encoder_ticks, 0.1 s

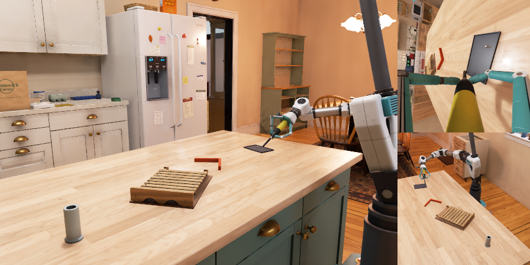R joints 86 71 -81 93 -44 54 -59, 644 -191 71, 23 79 -57, -41 -45 -79, 20, tips 0 -15 166, 15 10 166, -14 9 166. Torso joints 168. Base. Camera -245 1261 446, 69 -70 -20, -71 -70 -1
3022,2856,1124,3103,1551,2664,1382,20,0,-15,166,15,10,166,-14,9,166,168,0,0,2048

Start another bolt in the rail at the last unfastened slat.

3154,2792,1104,3052,1388,2787,1406,5,0,-3,158,-15,-2,143,13,1,147,167,0,0,2048
